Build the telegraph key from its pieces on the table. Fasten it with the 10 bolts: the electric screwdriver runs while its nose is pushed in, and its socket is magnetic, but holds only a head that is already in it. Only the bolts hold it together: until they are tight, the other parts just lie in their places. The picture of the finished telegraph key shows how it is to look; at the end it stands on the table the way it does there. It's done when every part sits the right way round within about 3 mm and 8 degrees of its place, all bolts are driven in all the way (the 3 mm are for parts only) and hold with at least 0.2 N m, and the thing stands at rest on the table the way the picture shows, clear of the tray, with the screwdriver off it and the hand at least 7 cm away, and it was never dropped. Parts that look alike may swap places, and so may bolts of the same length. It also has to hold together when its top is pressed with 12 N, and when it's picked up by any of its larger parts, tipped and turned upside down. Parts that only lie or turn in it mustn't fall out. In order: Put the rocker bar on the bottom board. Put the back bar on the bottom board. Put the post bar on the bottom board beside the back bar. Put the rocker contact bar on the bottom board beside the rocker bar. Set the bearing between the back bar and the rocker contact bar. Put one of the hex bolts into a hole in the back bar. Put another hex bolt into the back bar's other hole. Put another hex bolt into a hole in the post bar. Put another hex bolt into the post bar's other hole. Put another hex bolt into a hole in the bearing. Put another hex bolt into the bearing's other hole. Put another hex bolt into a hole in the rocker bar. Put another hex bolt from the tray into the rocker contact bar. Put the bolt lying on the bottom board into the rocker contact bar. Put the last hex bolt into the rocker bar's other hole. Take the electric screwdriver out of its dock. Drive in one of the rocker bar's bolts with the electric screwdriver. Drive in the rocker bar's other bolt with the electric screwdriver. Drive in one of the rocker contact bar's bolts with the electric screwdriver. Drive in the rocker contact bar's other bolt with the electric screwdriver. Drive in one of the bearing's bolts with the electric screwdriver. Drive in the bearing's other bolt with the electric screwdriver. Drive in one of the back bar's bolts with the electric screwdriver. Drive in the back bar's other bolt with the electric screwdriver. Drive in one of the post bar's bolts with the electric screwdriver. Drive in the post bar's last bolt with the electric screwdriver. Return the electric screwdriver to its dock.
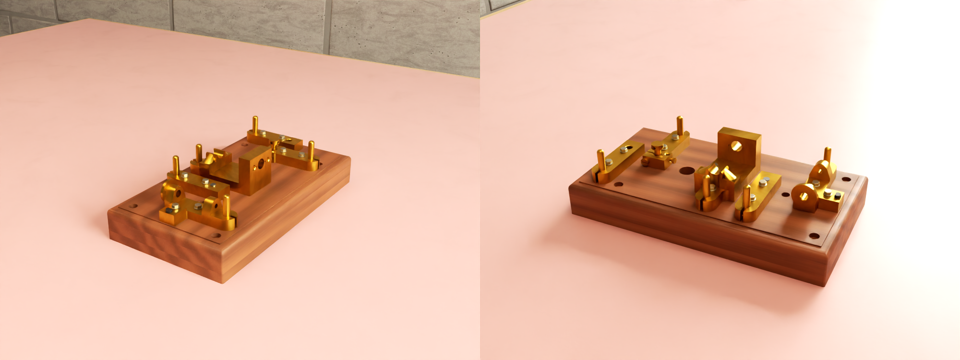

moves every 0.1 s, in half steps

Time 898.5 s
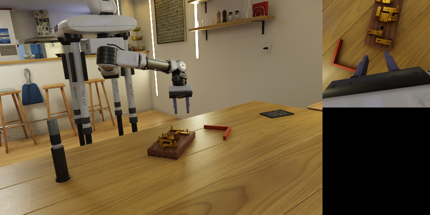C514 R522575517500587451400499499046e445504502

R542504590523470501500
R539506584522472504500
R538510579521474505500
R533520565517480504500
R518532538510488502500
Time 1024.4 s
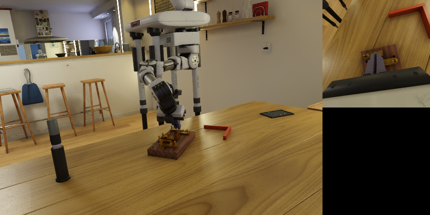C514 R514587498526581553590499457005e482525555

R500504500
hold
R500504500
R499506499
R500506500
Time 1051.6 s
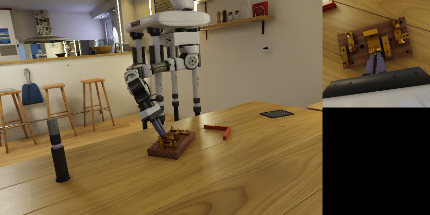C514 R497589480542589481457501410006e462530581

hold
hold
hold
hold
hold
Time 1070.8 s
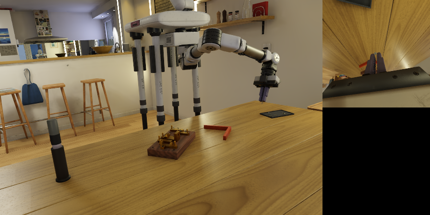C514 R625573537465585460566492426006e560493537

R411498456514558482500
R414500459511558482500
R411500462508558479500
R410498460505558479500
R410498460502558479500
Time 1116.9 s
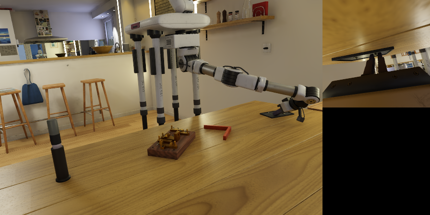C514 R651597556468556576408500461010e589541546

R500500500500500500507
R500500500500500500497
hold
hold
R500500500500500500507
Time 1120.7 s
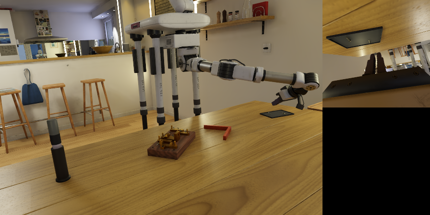C514 R646581553468560573408500460006e583532541

R427466450485494492500e427430464
R418480442482492492500
R416486444482492492500
R418486445481492491500
R417490448481492491500
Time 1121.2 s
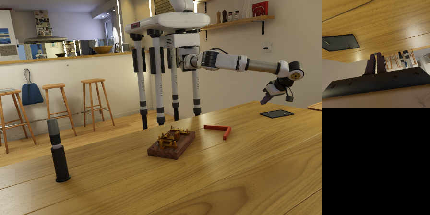C514 R624576538469574560411500454006e561517533

R416492447481492491500
R415494445481492491500
R415498445481492491500
R415500445482492489500
R415500445482492489500
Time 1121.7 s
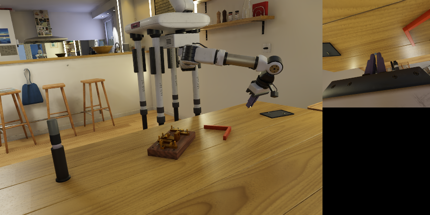C514 R601575523473586543415500448006e537509532

R415500445482492489500
R415498448482492489500
R413496449482492489500
R413496446482492489500
R415498445484492488500
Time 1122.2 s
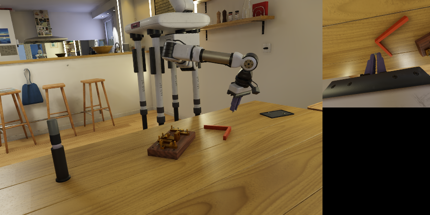C514 R577575509480594526419499441006e514503538

R415498445484492488500
R418498445484492488500e428504536
R416500444482494486500
R415504445482494486500
R415504445482492486500
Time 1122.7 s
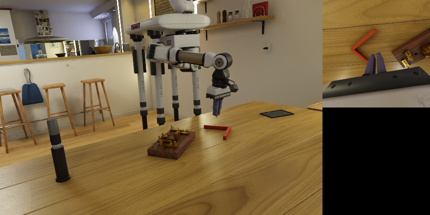C514 R554575494491599510423499436006e495504547

R416504444484492488500
R418502442484492488500
R421502442484492485500
R416502444484492485500
R413500446484492485500
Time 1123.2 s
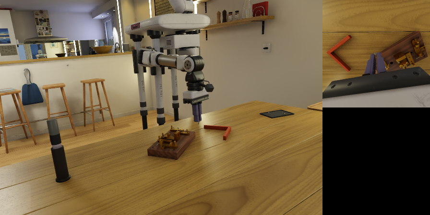C514 R534575479503600496428499431006e482509557

R413502449485492487500
R413504449485494487500
R415508451484494485500
R419510452484492485500
R426514454485492487500
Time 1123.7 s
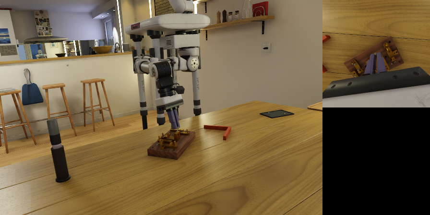C514 R508577465519596482434499425006e474518563

R434520457489494488500
R455532471493496493500
R477538483494498497500
R492532494
R497522500
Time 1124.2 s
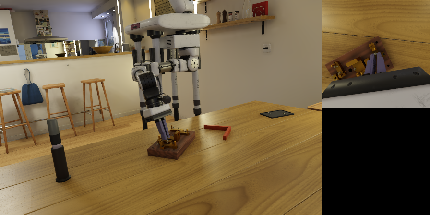C514 R500585459524594477436498424006e475526562

R500512503
hold
hold
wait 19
R501502499
R501504499
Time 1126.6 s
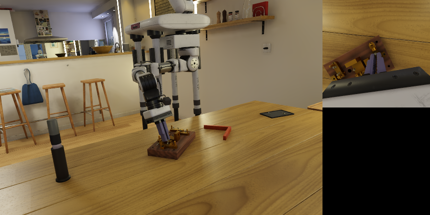C514 R500586459524594477435498424006e474527562

R501504499
R500504500
R500504500
R500504500
R500504500
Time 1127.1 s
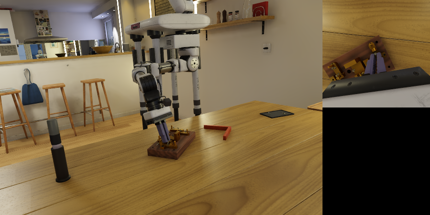C514 R500587459524594477435498424006e475527562

R500504500
R500504500
R500504500
R500506500
R500506500
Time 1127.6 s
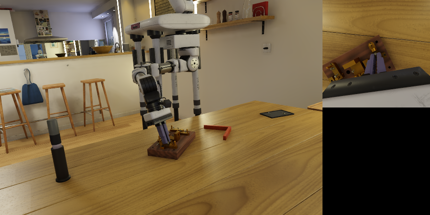C514 R500588459524594477435498424006e475528562

R500504500
hold
hold
hold
hold
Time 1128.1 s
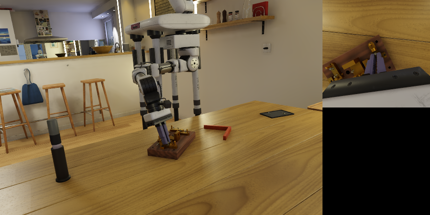C514 R500589459524594477435498424006e475528562

hold
hold
hold
hold
hold
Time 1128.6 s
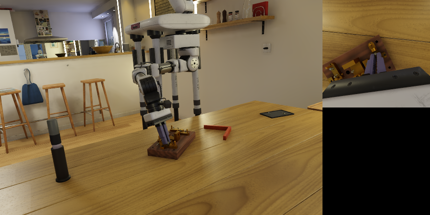C514 R500589459524594477435498424006e475528562

hold
hold
hold
hold
hold
hold
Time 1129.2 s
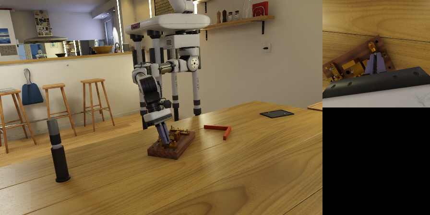C514 R500589459524594477435498424006e475528562

hold
hold
hold
hold
hold
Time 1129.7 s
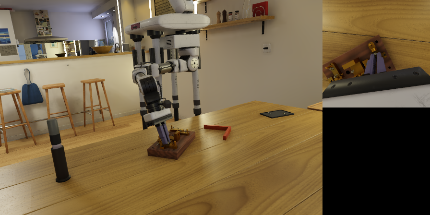C514 R500589459524594477435498424006e475528562

hold
hold
hold
hold
hold
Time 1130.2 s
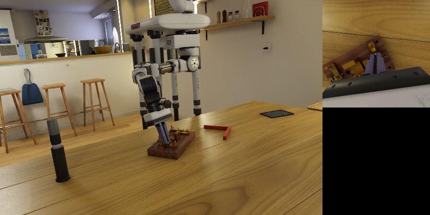C514 R500589459524594477435498424006e475528562

hold
hold
hold
hold
hold
hold
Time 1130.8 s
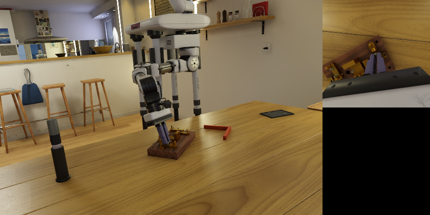C514 R500589459524594477435498424006e475528562

hold
hold
hold
hold
hold
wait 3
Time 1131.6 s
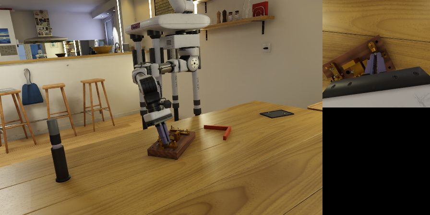C514 R500589459524594477435498424006e475528562

hold
hold
hold
hold
hold
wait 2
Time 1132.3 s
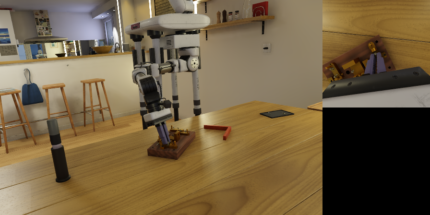C514 R500589459524594477435498424006e475528562

hold
hold
hold
hold
hold
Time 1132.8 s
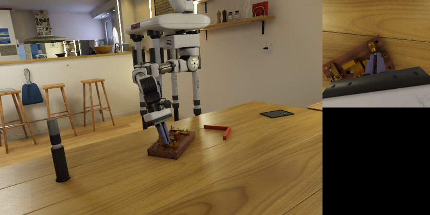C514 R500589459524594477435498424006e475528562

hold
hold
hold
hold
hold
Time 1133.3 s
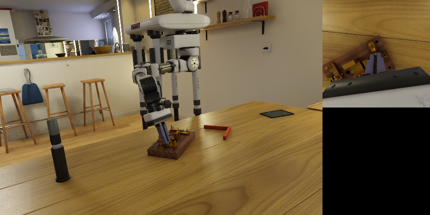C514 R500589459524594477435498424006e475528562

hold
hold
R500500500501500499514
R500500500501500499504
R500498500
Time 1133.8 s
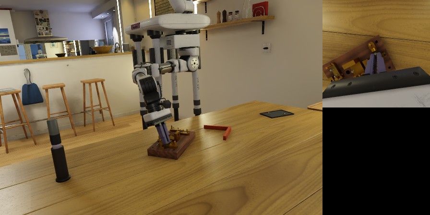C514 R500589459525594478435499424006e475528562

R500486500
R500474500500500500497
R507464505501496501497
R518462514503490503500
R538464524504482507500
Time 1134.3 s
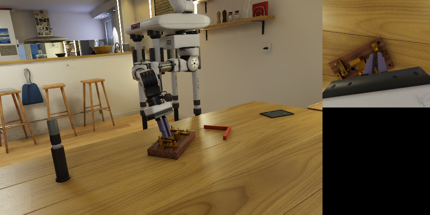C514 R501583460525595479437499422010e475524562

R559470535508474512500
R576476545509468516500
R583482552509464516500
R583486552509462516500
R581490551508462517500
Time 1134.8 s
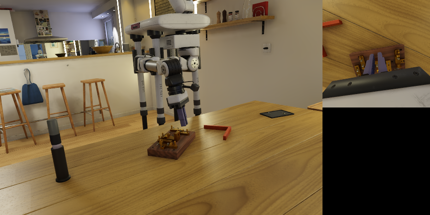C514 R519576471517598491461498408011e477516560

R584494548506462519500
R584496548506464519500
R585496549503464519500
R583496549503464519500
R583500549501464518500
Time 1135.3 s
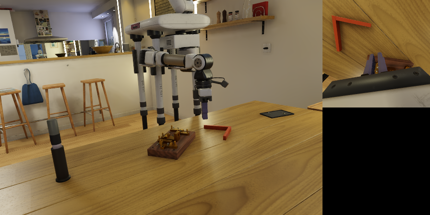C514 R544574486498600499499499400011e485509554

R584502548501464518500
R584502548498464518500
R585500549498464518500
R585498552496464517500
R584496553494464517500
